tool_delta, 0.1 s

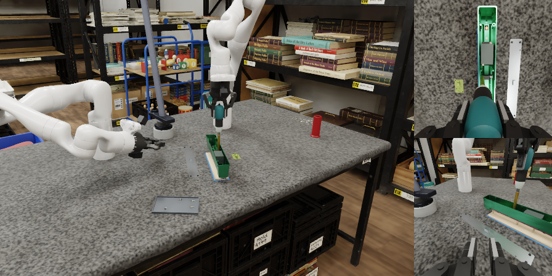R -182 495 1187, 59 32 74, 78 0 -62, 17. L 51 405 1290, 0 100 1, -99 0 -14, 37. Camera 628, 0 37 93, 100 -1 0

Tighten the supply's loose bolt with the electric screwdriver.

R500500500 L498500500500501500490
